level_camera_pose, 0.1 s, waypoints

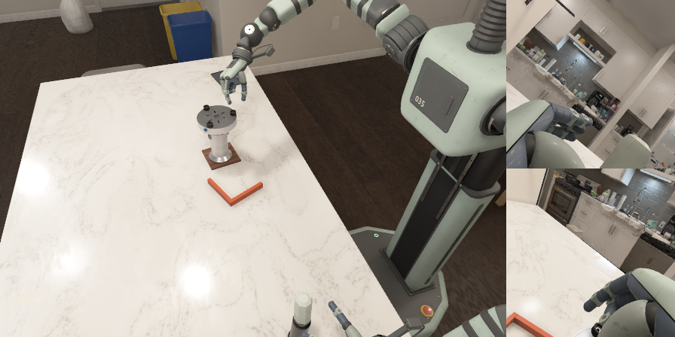R -54 586 897, 13 89 -43, -79 -17 -58, 23, tips 13 14 104, 13 64 106, 6 36 62, -8 34 55. L 124 682 270, -71 -15 69, 67 17 72, 81, tips 13 9 104, 18 -86 105, 4 -88 105, -10 -88 102. Base. Camera 1613, 0 70 71, 100 1 0
R486647474513589457421483442023t500500500i500500500m500500500r500500500 L531670317429485569567517572081t500500500i500500500m500500500r500500500 B500500500

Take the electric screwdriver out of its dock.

R486647474513589457420484442024t500501500i500499500 L531670318t500499500i500499500 B501500500
